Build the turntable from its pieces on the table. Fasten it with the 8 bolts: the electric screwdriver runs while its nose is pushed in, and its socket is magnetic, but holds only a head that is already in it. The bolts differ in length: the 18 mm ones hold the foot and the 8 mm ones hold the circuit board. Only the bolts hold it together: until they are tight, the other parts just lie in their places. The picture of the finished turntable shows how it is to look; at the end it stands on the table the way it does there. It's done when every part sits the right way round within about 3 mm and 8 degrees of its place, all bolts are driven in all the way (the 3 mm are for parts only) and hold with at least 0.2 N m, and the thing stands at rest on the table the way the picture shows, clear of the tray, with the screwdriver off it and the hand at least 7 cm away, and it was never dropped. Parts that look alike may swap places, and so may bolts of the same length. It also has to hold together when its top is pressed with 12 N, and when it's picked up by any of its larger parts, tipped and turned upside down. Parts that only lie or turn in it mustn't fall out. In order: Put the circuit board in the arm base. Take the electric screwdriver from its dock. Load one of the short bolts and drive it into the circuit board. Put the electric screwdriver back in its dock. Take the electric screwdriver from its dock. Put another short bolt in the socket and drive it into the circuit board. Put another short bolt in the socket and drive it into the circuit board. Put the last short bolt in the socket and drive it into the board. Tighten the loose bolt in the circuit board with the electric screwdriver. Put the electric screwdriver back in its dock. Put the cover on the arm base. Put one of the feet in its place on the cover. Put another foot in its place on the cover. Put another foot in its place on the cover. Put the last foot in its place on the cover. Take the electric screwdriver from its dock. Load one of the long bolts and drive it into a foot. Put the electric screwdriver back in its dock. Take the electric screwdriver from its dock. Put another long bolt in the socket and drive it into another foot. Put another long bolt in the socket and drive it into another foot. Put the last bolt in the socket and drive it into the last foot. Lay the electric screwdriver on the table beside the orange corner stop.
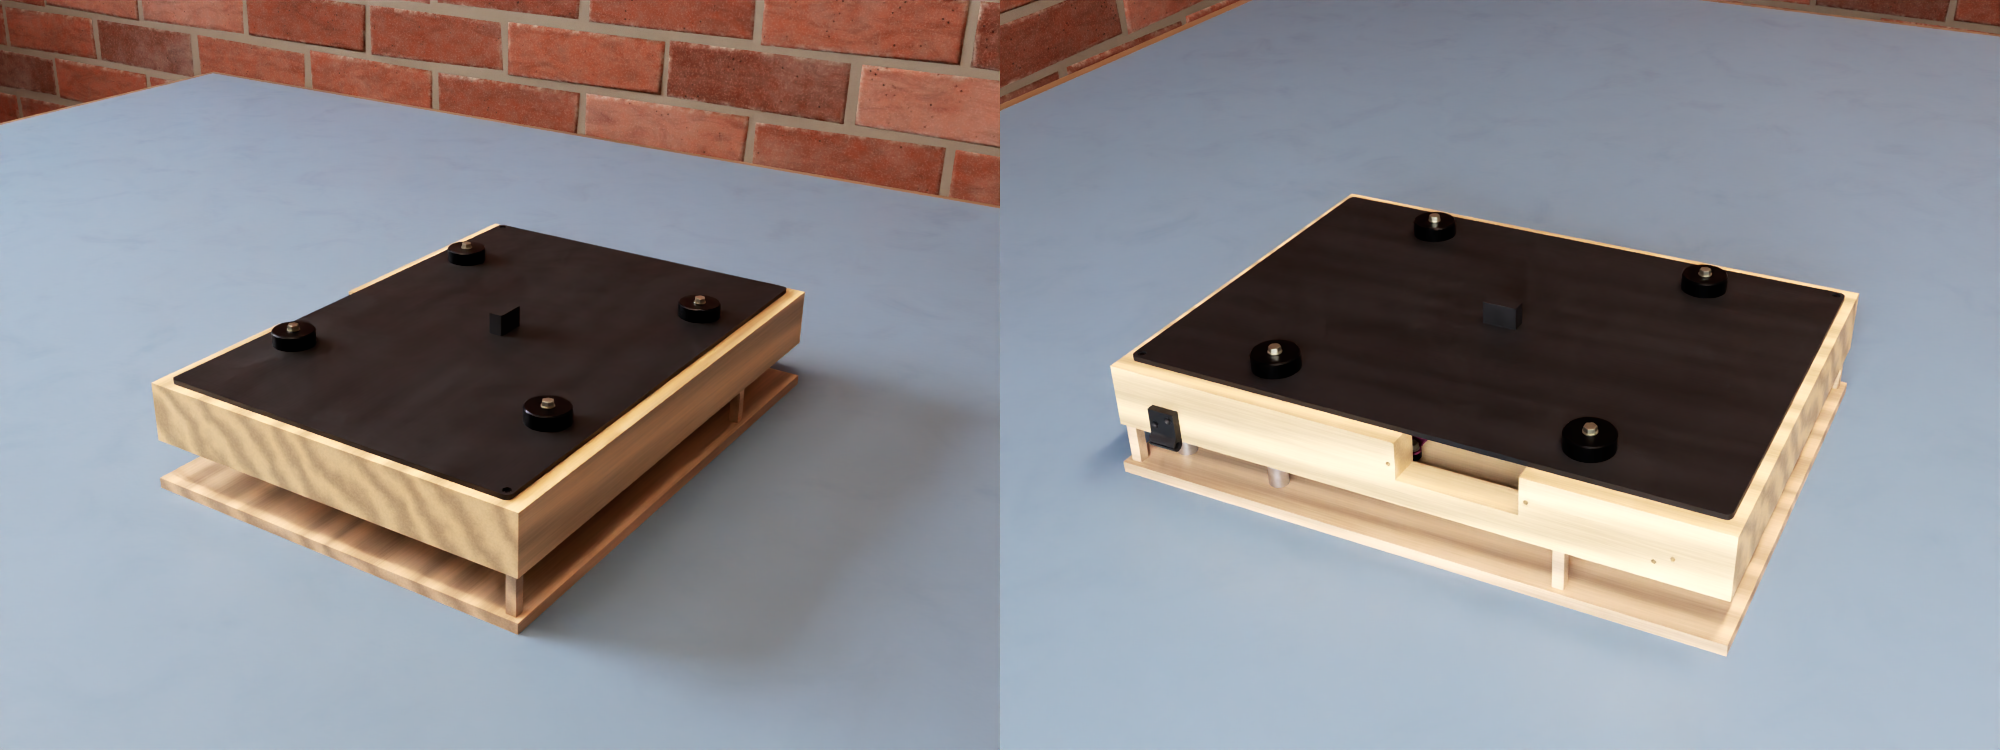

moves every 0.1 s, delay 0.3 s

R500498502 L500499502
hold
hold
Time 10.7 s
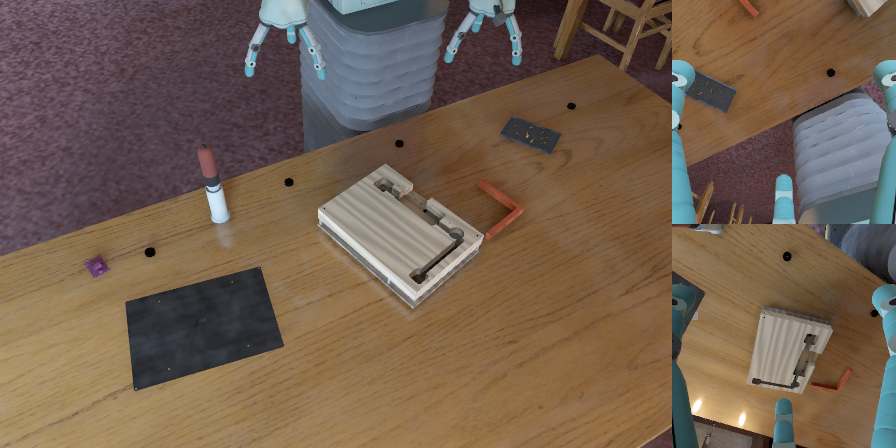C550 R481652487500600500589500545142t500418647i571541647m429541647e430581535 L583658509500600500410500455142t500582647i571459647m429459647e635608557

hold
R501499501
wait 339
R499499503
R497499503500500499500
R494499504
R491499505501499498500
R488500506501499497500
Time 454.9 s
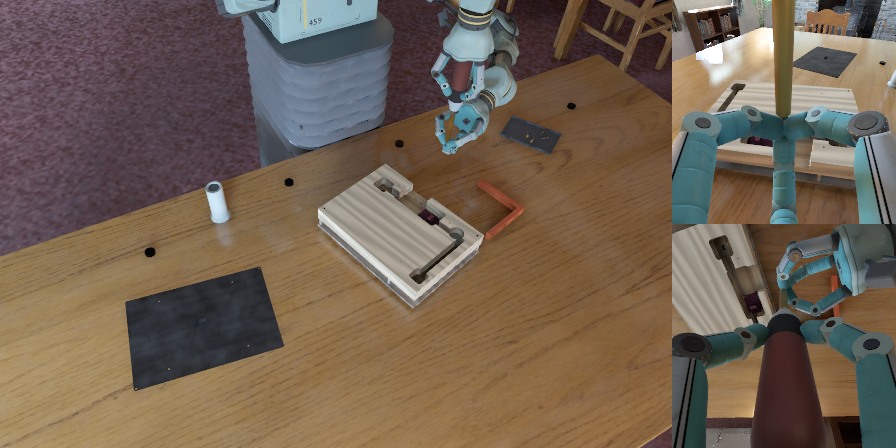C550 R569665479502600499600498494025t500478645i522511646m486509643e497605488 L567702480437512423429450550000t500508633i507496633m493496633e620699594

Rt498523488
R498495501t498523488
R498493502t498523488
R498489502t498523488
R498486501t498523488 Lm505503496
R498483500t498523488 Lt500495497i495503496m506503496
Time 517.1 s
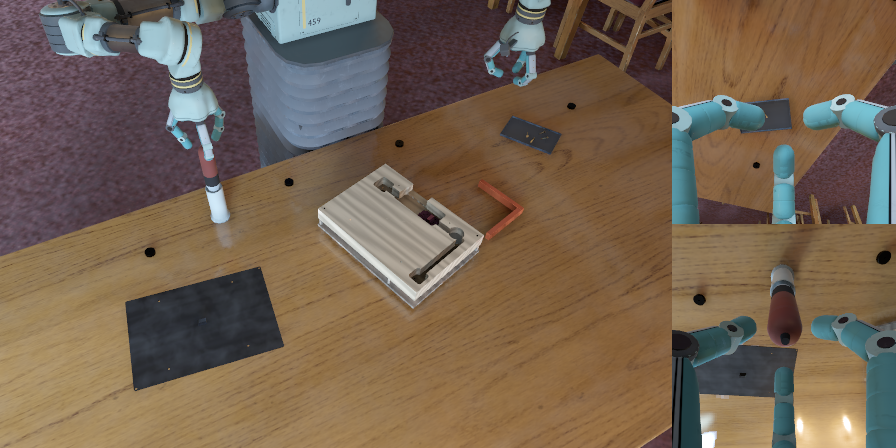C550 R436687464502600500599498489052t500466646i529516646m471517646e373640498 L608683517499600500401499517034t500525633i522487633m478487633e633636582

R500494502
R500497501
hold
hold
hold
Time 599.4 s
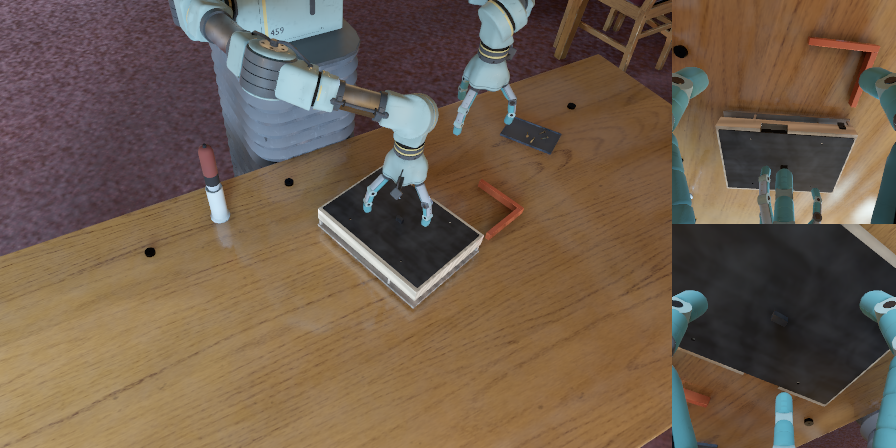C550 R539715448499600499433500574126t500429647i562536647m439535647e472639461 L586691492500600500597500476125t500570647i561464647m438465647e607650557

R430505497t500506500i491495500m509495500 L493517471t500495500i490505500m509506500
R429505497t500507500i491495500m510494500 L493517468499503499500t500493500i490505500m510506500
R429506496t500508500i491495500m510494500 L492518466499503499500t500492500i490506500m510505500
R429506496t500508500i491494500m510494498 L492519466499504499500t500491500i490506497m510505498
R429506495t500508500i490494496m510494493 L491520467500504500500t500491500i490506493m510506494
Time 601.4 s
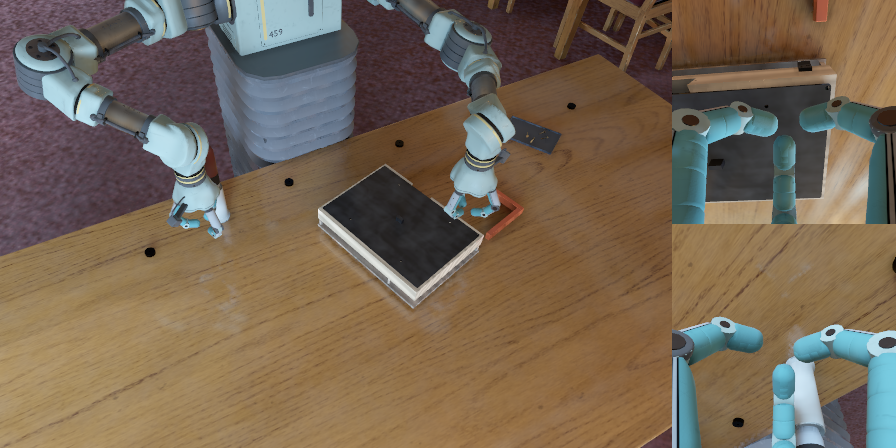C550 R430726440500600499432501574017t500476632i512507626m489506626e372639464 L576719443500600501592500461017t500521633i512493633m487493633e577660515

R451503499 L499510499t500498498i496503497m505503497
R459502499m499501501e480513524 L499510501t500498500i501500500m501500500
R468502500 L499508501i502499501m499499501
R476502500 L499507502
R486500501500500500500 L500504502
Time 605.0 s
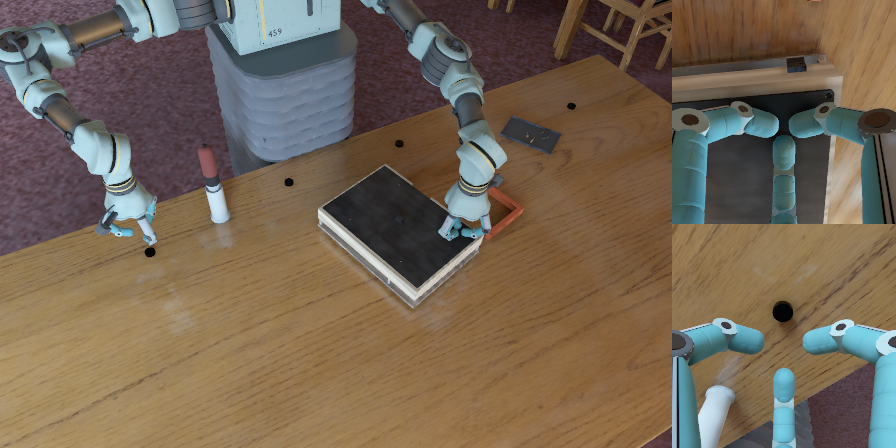C550 R397730438500600499433500574034t500475632i521512632m479512633e350648485 L575732439500600500592500460011t500513631i512493631m489493631e566666509

Lt500502502i500499502
Li500499503m498499502
hold
Lt500502502m498499503
Li501499503
Le498495498
Lt500502502i501498503
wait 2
Li502498504m497498503
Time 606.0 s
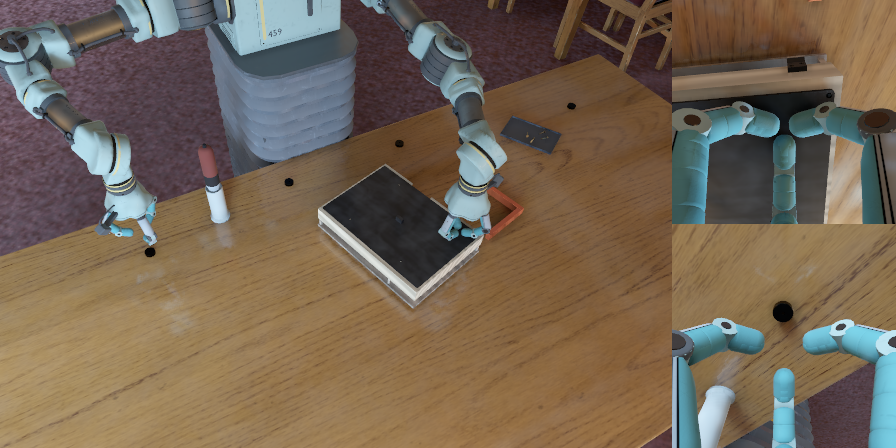C550 R397730438500600499433500574034t500475632i521512632m479512633e350648485 L575732439500600500592500460010t500514632i512494632m488494632e566666509

hold
Li502497504
hold
hold
Lt500503503m497498503
Li503497504
hold
Lm496497503
hold
hold
Li504497504
hold
Lt500504503
Li504496504
hold
hold
hold
Li505496504m495498503
hold
Lt500505503
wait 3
Li505496505
Lm496498504
hold
hold
Lt500502502i506496505
Lt500500501
L499508503t500499500m496499503
Lm498500501
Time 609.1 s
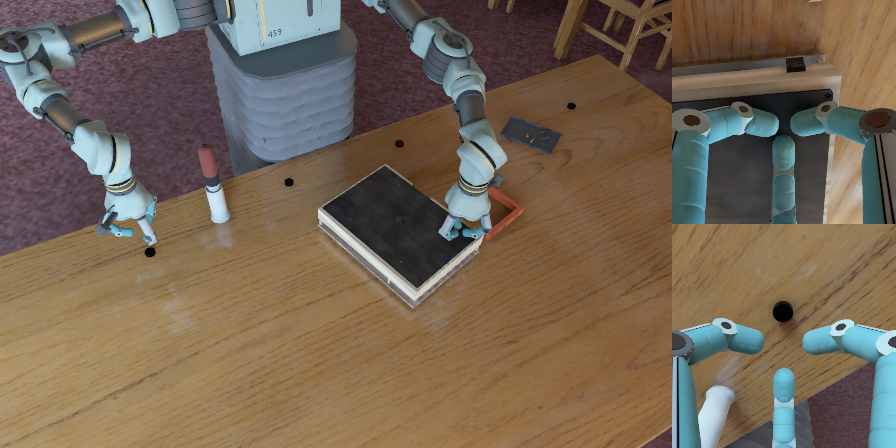C550 R397730438500600499433500574034t500475632i521512632m479512633e350649485 L575732439500600500592500460013t500515633i512493633m488492633e567664509

Lm499500500
L499507503
L499503504i506497505m499500501
L499498504t500503501i508495505m497499501
L499489504t500506501i511494505m495498501
L500479503t500505501i510494505
L500472503t500507500i513492502m493496500
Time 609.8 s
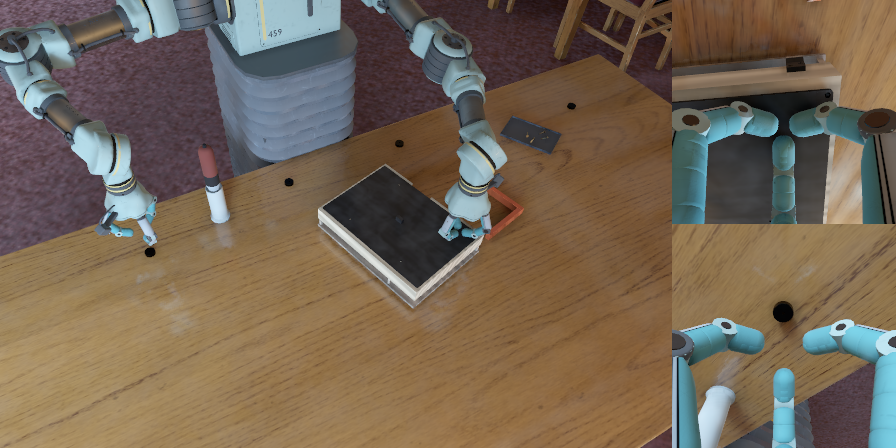C550 R397730438500600499433500574034t500475632i521512632m479512633e350649485 L575732439500600500592500460012t500514632i512493632m488493632e567664509

L500470503t500501500i500500498m499499500
L499475503t500505499i500500496m495497499
L500480502m497498500
L500487502i499500498
Li500500499
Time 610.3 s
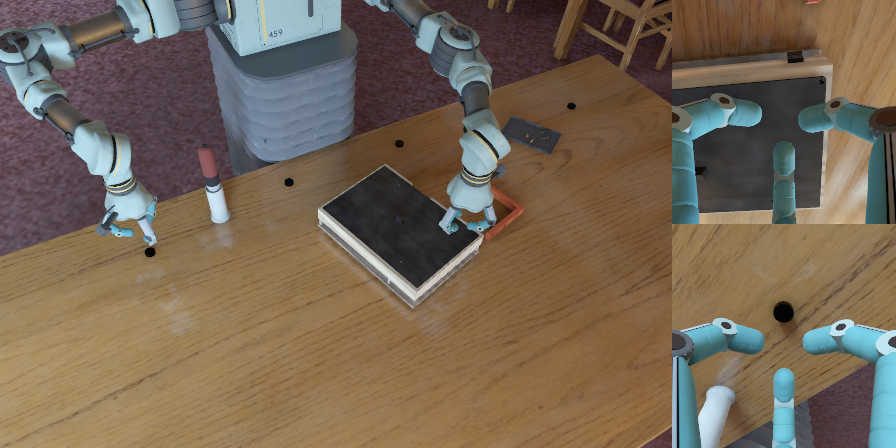C550 R397730438500600499433500574034t500475632i521512632m479512633e349649485 L575724439500600500592500460030t500521633i523486635m481489633e570660510

hold
hold
hold
hold
hold
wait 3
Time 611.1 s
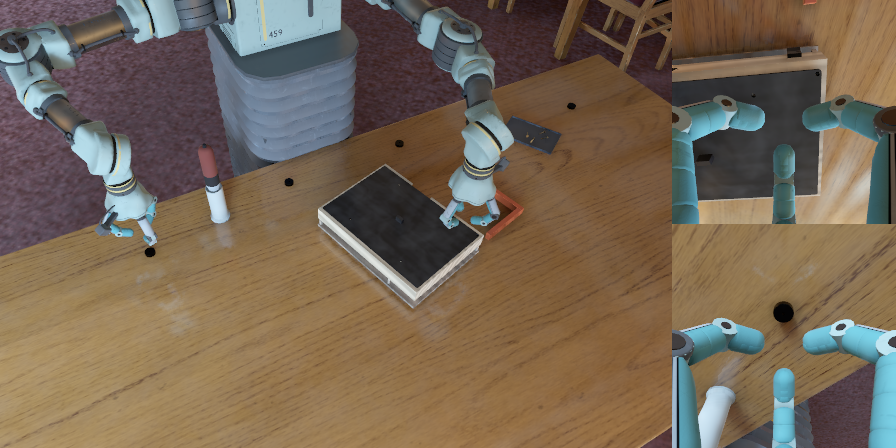C550 R397730438500600499433500574034t500475632i521512632m479512633e349649485 L575720439500600500592500460034t500525632i522487632m478488633e571657510

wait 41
R500505501
R500515500
R500525500
R500532500
R500531500
R499528500
R500522501
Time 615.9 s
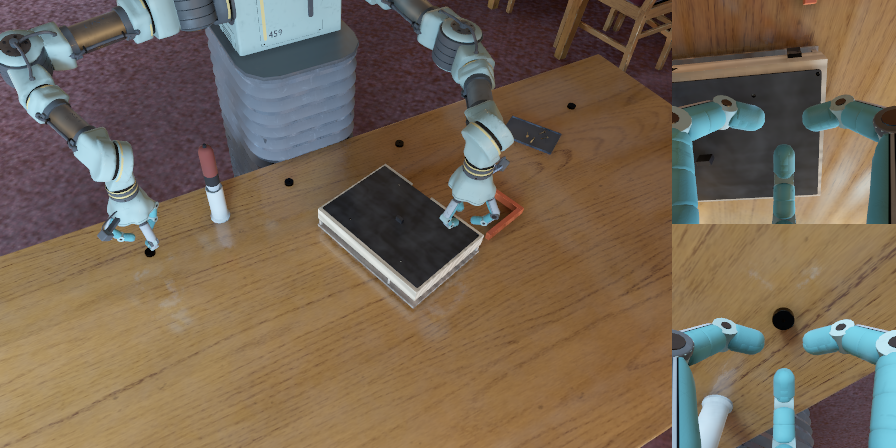C550 R397735438500600500433500574034t500475632i521512632m479512633e350649484 L575720439500600500592500460034t500525632i522487632m478488633e571657510

R499518501
R500512502
hold
hold
hold
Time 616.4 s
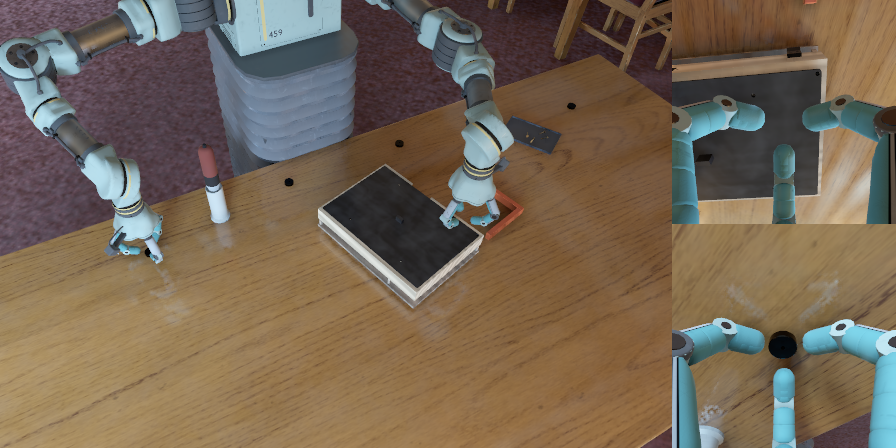C550 R397746438500600500433500574034t500475632i521512632m479512633e353651480 L575720439500600500592500460034t500525632i522487632m478488633e571657510

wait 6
R500500501
R500501501
R501502501
R501503501
R501503501
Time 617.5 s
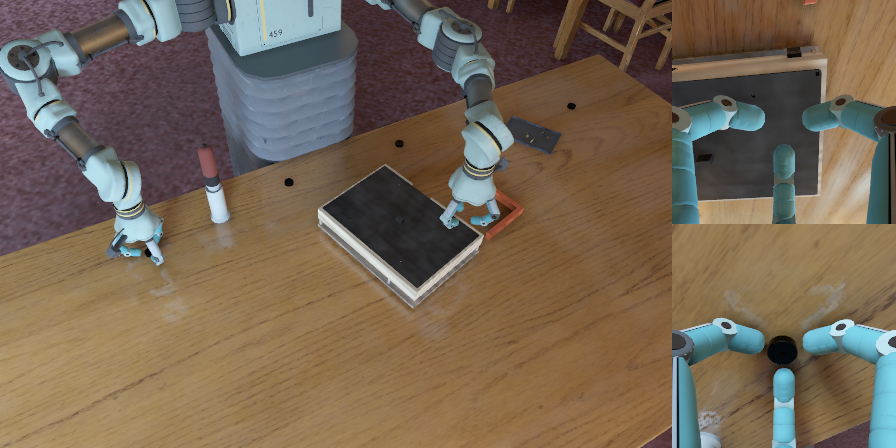C550 R397748438500600499432500574034t500475632i521512632m479512633e354651480 L575720439500600500592500460034t500525632i522487632m478488633e571657510

R500504501t500505500i497498500m503498500
R500503501
R500502501
Rt500503501i497498501m503497501
Rt500503501i497498501m503497501 L499499502
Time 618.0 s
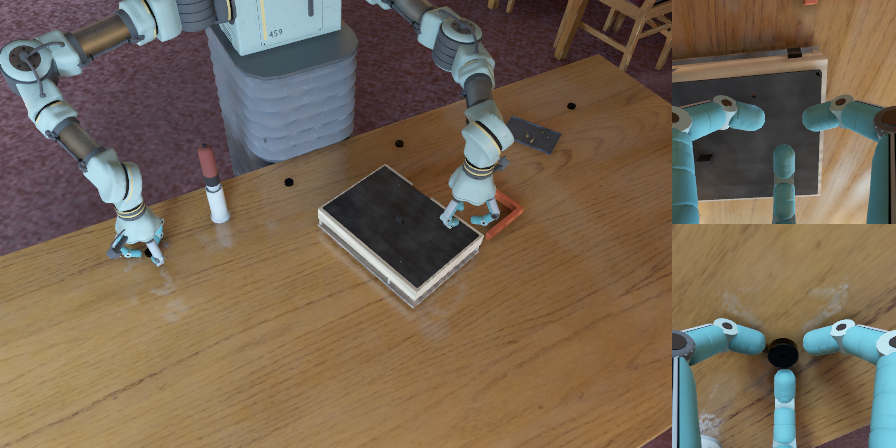C550 R397748438500600499433500574032t500477632i521512632m479513632e354651479 L575720439500600500592500460034t500525632i522487632m478488633e571657510

Ri497498501m503497501
Rt500503500i496497500m504497500
Rt500503500i496497500
Rt500504500i496497500m501499500
Rt500500499i499499499m501499499
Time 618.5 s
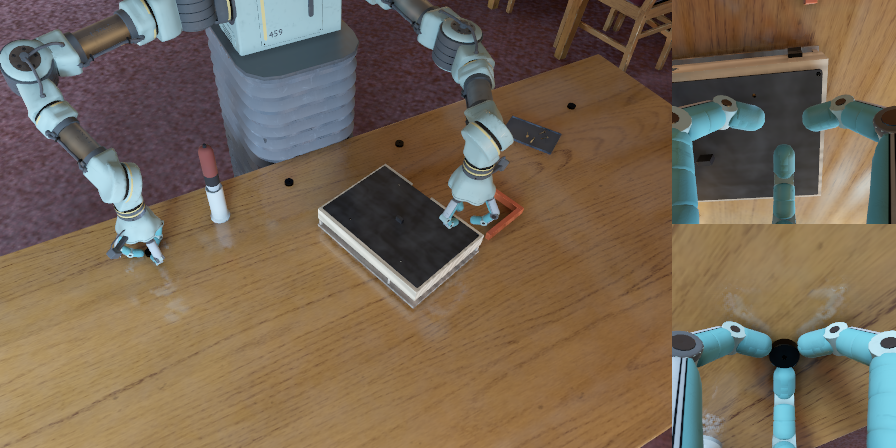C550 R397748437500600499432500574023t500481633i517510632m483510632e354651479 L575720439500600500592500460034t500525632i522487632m478488633e570657510

hold
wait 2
R500501502e497515504
Rt500500501 Le496501498
Re498514504
hold
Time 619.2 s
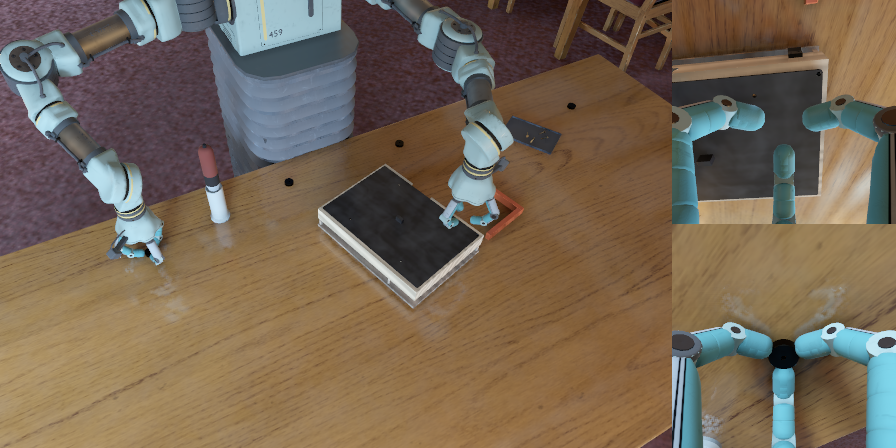C550 R397749437500600499433500574021t500481631i516509631m484509631e354651479 L575720439500600500592500460034t500525632i522487632m478488633e571657510

hold
R500500502
R500494502
R500487502
R500479502i499500500
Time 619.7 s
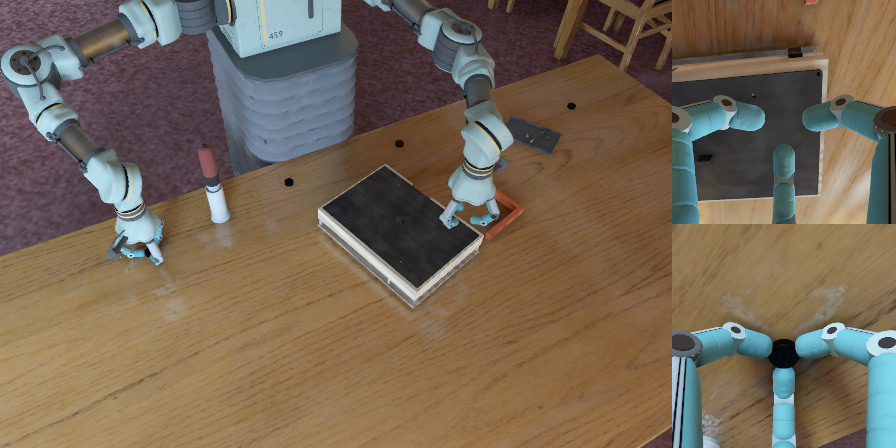C550 R397749437500600499433500574021t500481632i516509631m484509631e353655481 L575720439500600500592500460034t500525632i522487632m478488633e571657510

R500474501
R500473502t500501499
R500473502
R500473502m501500500
R501473501
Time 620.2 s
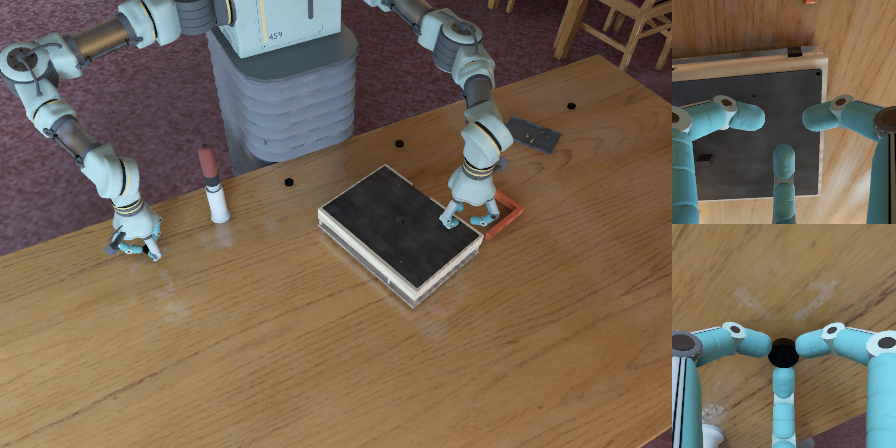C550 R397744438500600499433500574022t500481633i516509632m484509632e351654483 L575720439500600500592500460034t500525632i522487632m478488633e571657510

R502472501
R503470501m501499500
R510468502
R519467503
R537474505
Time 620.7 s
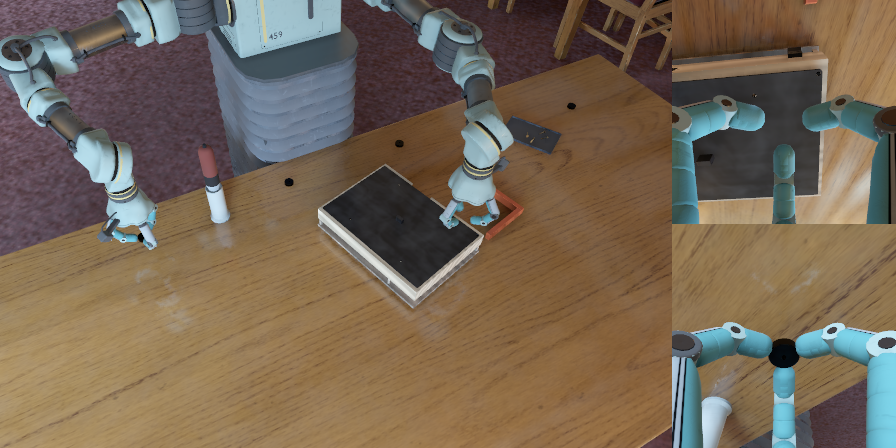C550 R397734438500600499433500574022t500481632i516510632m484510632e349652485 L575720439500600500592500460034t500525632i522487632m478488633e571657510

R553483507
R565493508
R571498509e542495455
R573499510
R574499511m502499499
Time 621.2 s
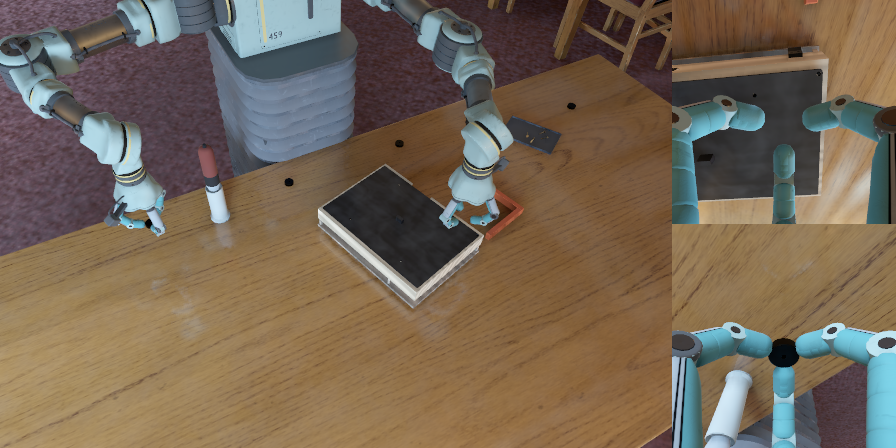C550 R407723439500600499433500574022t500481632i516510632m484509632e352650482 L575720439500600500592500460034t500525632i522487632m478488633e571657510

R574498511
R575498510
R576498508i499499500e566501462
R577499508
R576499508
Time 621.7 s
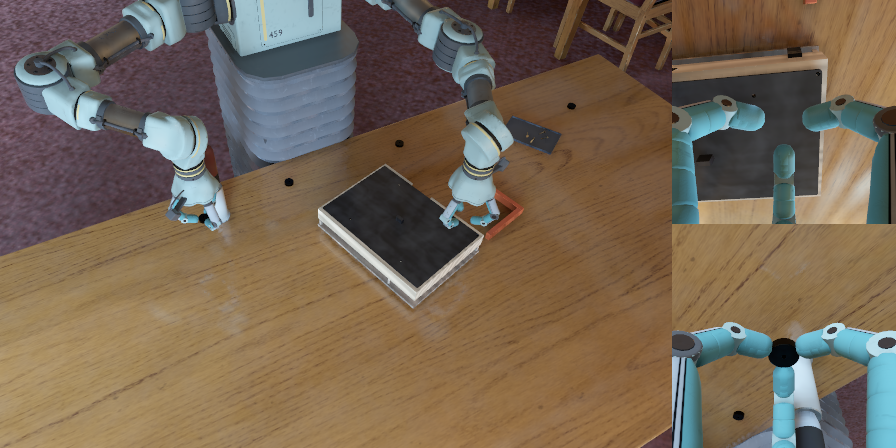C550 R436723442499600499433500574021t500481632i516510632m484509632e370649464 L575720439500600500592500460034t500525632i522487632m478488633e571657510

R574499509
R573499509
R573499510
R573499510
R571499510
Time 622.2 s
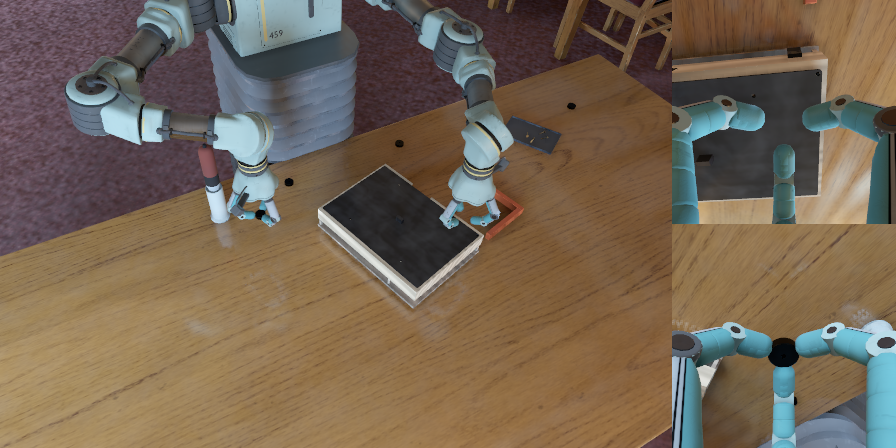C550 R466723444499600500433500574021t500481632i516509632m484509632e397650451 L575720439500600500592500460034t500525632i522487632m478488633e571657510

R565499509
R557499507
R548499506
R540498504
R532498504
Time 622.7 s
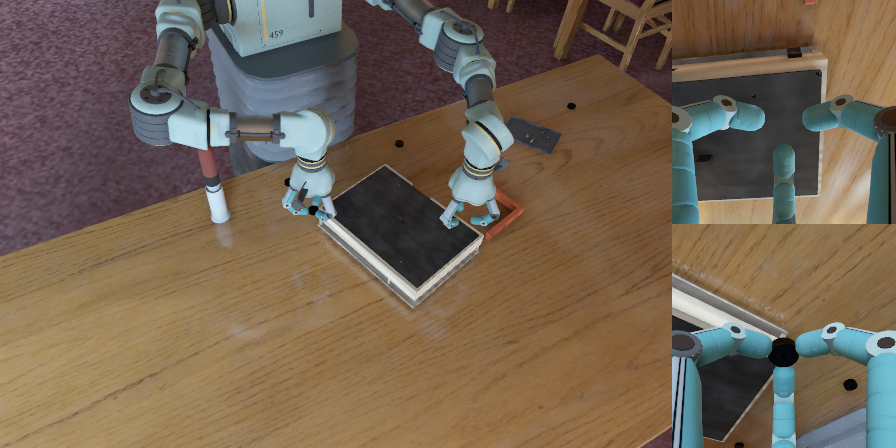C550 R495723448499600500433500574021t500481632i516509632m484509632e426652447 L575720439500600500592500460034t500525632i522487632m478488633e571657510

R524498503
R515499503
hold
hold
hold
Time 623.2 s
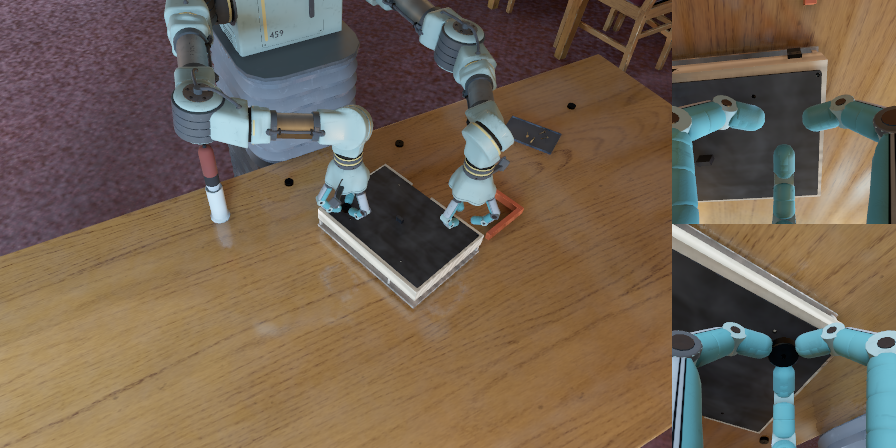C550 R512723449500600500433500574021t500481632i516509632m484509632e442652449 L575720439500600500592500460034t500525632i522487632m478488633e571657511

hold
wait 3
Rt500500501
Ri498499499
hold
Rt500501499i499499499
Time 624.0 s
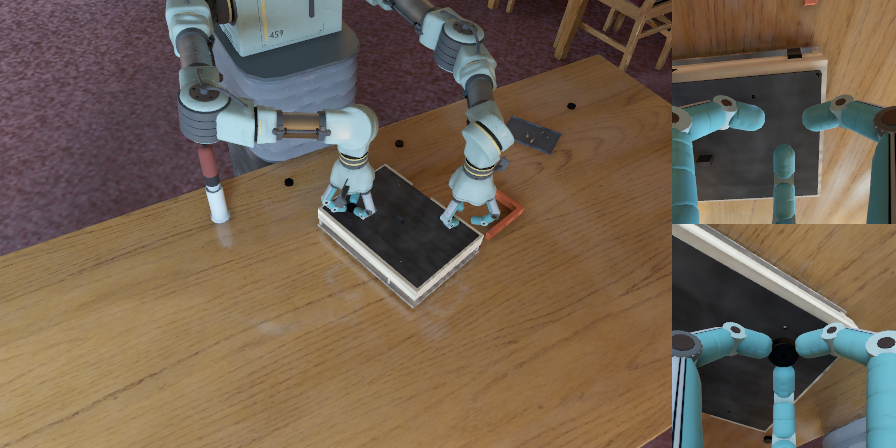C550 R514723450500600499433500574021t500481632i516509632m484509632e444653449 L575720439500600500592500460034t500525632i522487632m478488633e571657511

hold
hold
hold
hold
Rm501499499
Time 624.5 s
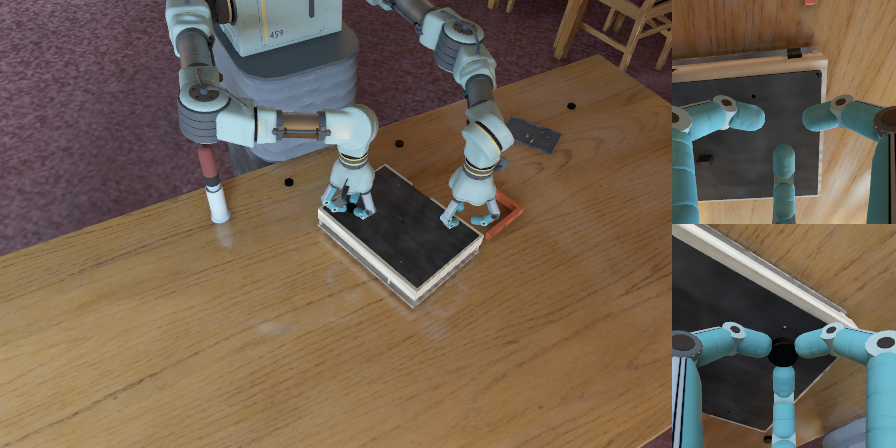C550 R514723450500600499433500574021t500481632i516509632m484509632e444653449 L575720439500600500592500460034t500525632i522487632m478488633e571657511

hold
hold
hold
hold
R499500501
R499507501
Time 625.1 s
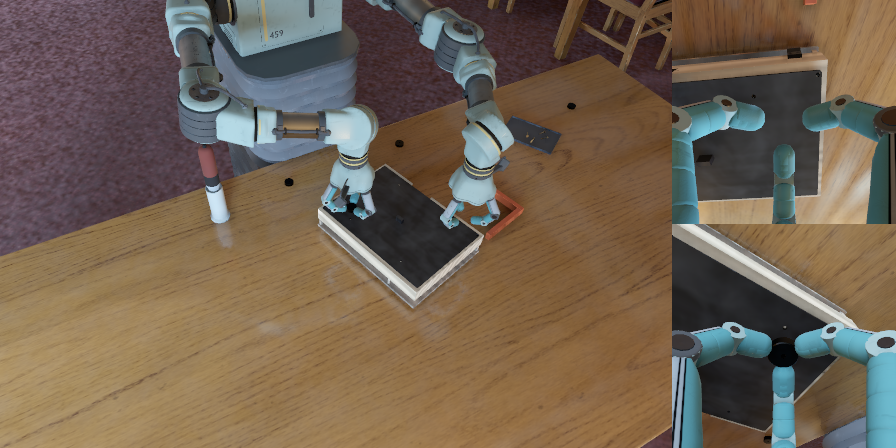C550 R514723450500600499433500574021t500481632i516509632m484509632e444653449 L575720439500600500592500460034t500525632i522487632m478488633e571657510

R498515501
R498521501
R499520501
R499516502
R500511502
R500506501
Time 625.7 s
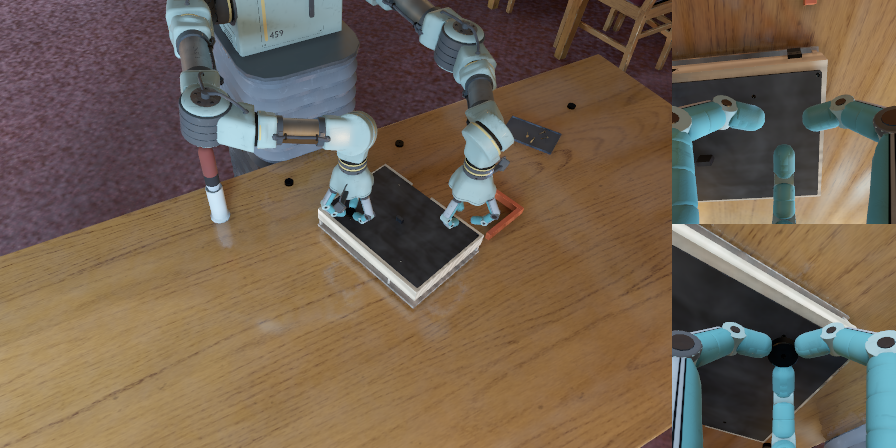C550 R513728449500600499433500574021t500481632i516509632m484509632e444655449 L575720439500600500592500460034t500525632i522487632m478488633e571657511

hold
hold
hold
hold
hold
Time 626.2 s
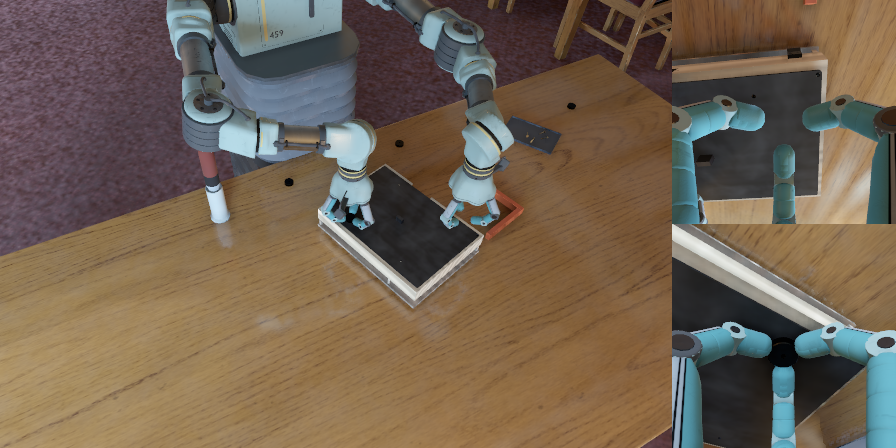C550 R513732450500600499433500574021t500481632i516509632m484509632e444658450 L575720439500600500592500460034t500525632i522487632m478488633e571657511

hold
Ri499500500m501500500
Rt500499500i501500500m499500500
Rt500497500i502501500m498501500
Rt500496500i504502500m496502500
Rt500495500i504503500m496503500
Rt500497500m496503500
Ri502502500
hold
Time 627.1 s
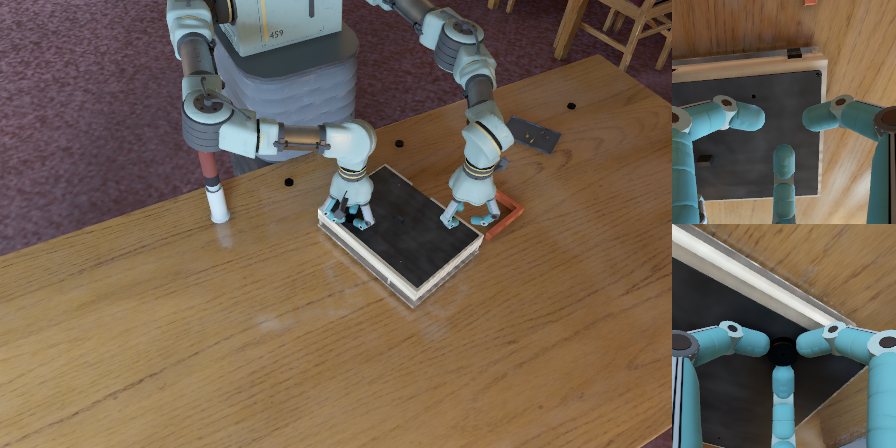C550 R513732450500600499433500574025t500478632i518510632m483509632e444658450 L575720439500600500592500460034t500525632i522487632m478488633e571657511

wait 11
R499495501
R499490501
R499482501
R499475501
R500471501
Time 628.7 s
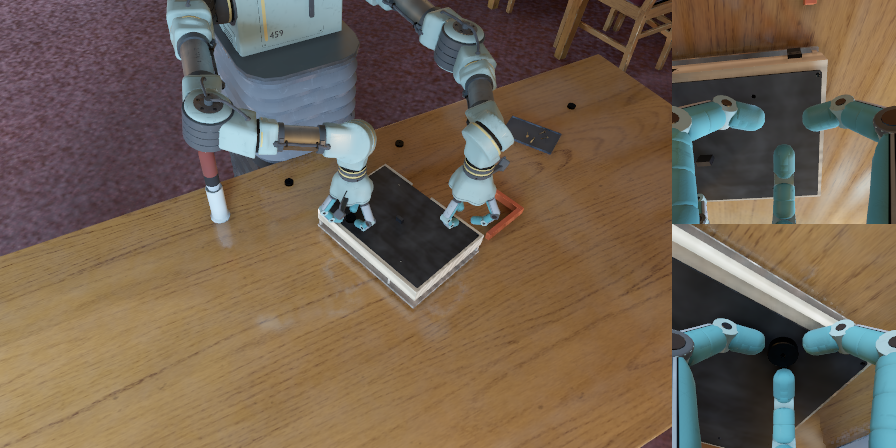C550 R513732450500600499433500574033t500475632i521512632m479512632e444658450 L575720439500600500592500460034t500525632i522487632m478488633e571657511

R500471502
R500475502
R499480502
R499486501
hold
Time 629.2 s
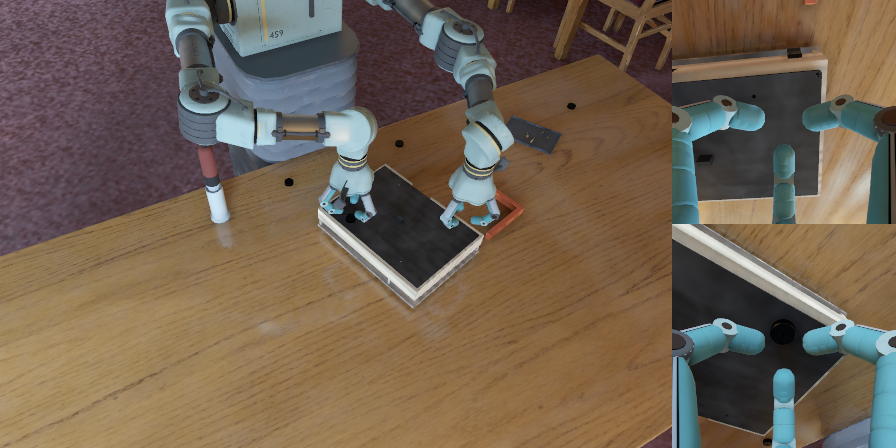C550 R513723450500600499433501574033t500475632i521512632m479512632e443653449 L575720439500600500592500460034t500525632i522487632m478488633e571657511

R499496501
hold
hold
hold
hold
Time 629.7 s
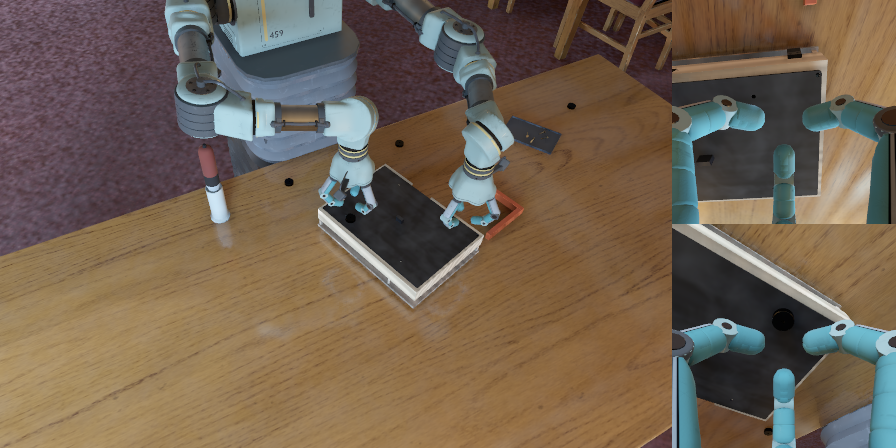C550 R513718450500600499433500574033t500475632i521512632m479512632e443649449 L575720439500600500592500460034t500525632i522487632m478488633e571657511

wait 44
B498500500
B489500500
B477500500
R498497504 B470500500
B476500500
hold
hold
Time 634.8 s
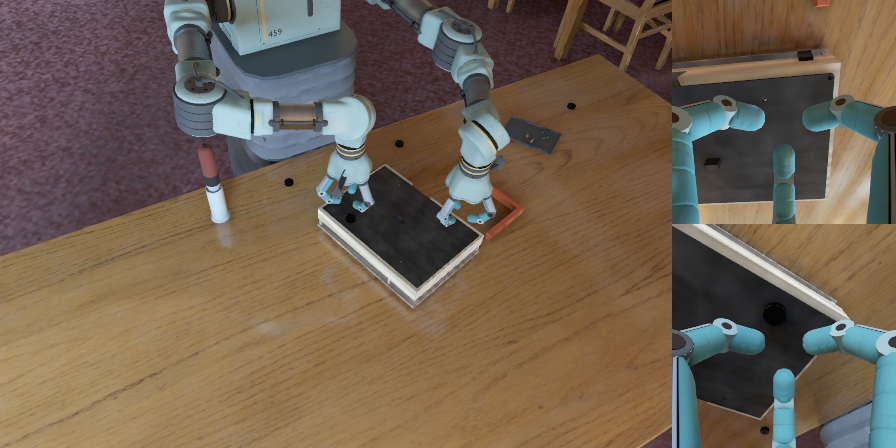C550 R511719454500600500433500574033t500475632i521512632m479512632e441649453 L573721443500600501592500460034t500525632i522487632m478488633e570657514

hold
hold
hold
hold
hold
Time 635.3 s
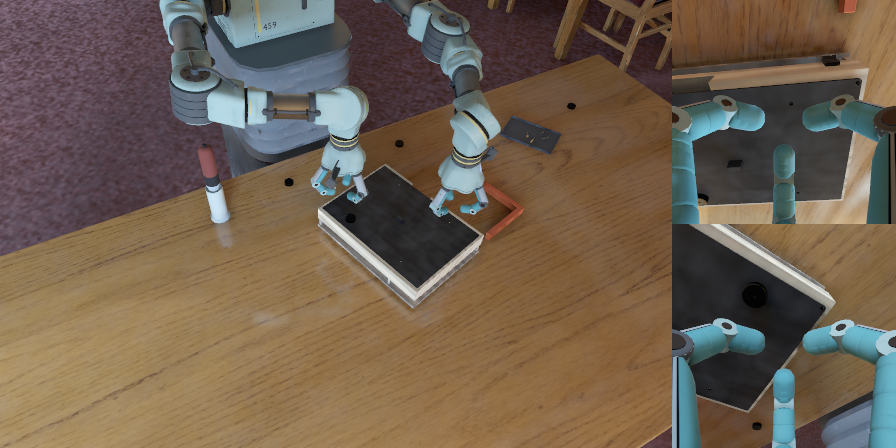C550 R509719458500600500433500574033t500475632i521512632m479512632e439650458 L571721447500600501592501460034t500525632i522487632m478488633e565657519

hold
hold
hold
hold
hold
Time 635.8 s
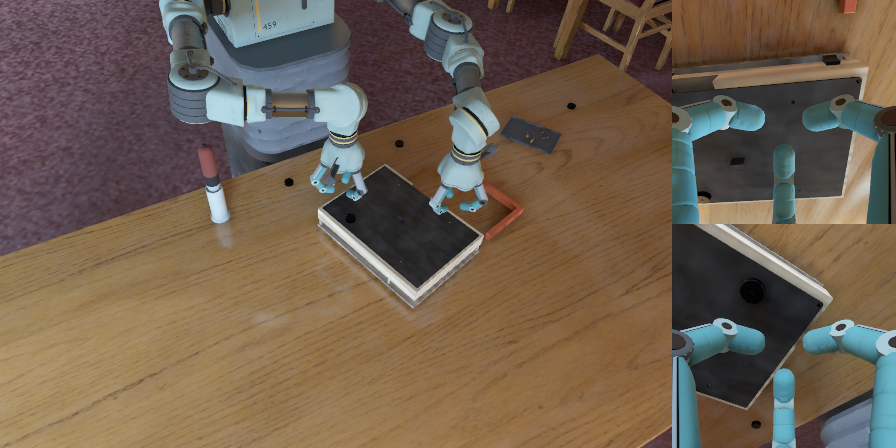C550 R509718459500600499433501574033t500475632i521512632m479512632e439649458 L570720448500600500592500460034t500525632i522487632m478488633e567657520

hold
hold
L499499502
L499498502
L498493506
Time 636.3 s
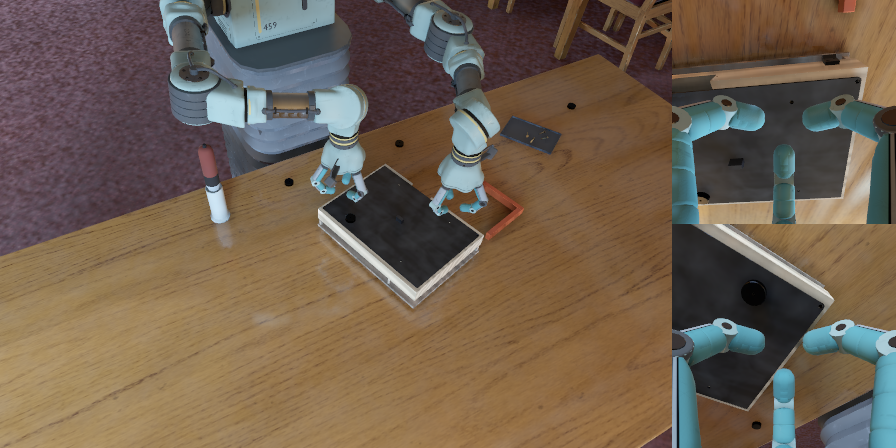C550 R509718459500600499433500574033t500475632i521512632m479512632e439649458 L570720448500600500592500460034t500525632i522487632m478488633e567657519

L497487511
L495488524
L492495538
L489503553
L486509564
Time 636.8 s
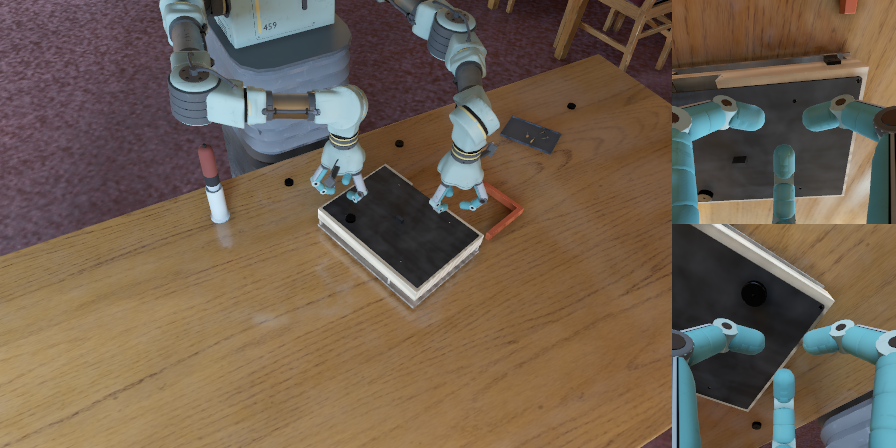C550 R509718459500600499433500574033t500475632i521512632m479512632e439649458 L570718450500600500592500460034t500525632i522487632m478488633e568656521

L484510569
L483510570
L483509569
L482509568
L481510569
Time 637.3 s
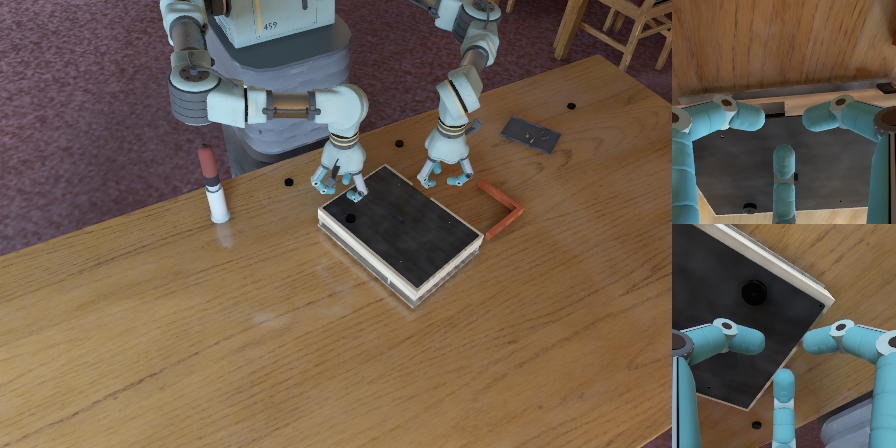C550 R509718459500600499433500574033t500475632i521512632m479512632e439649458 L566720468501600500592499460034t500525632i522487632m478488633e586659537

L482510570
L482510570
L484509568
L484508564
L486507558
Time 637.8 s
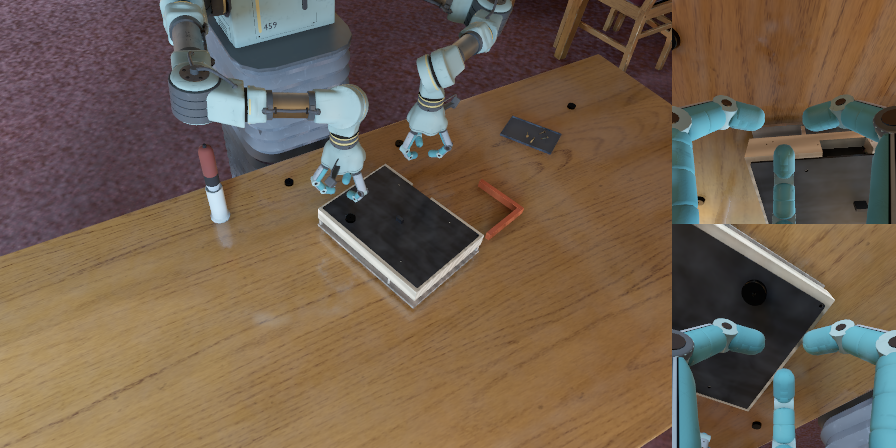C550 R509718459500600499433500574033t500475632i521512632m479512632e439649458 L559725499501600500592499460034t500525632i522487632m478488633e597664555

L487506549
L490506541
L492505531
L493503523
L495501515
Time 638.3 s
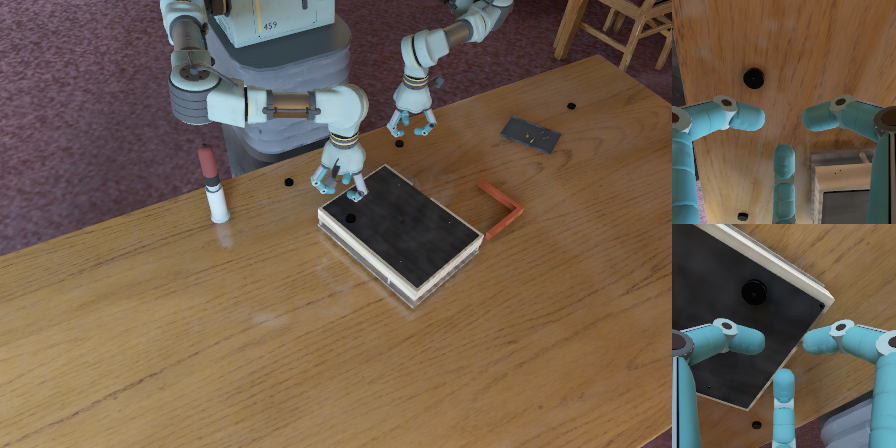C550 R509718459500600499433500574033t500475632i521512632m479512632e439649458 L553728523500600500592500460034t500525632i522487632m478488633e603667571

hold
hold
hold
hold
hold
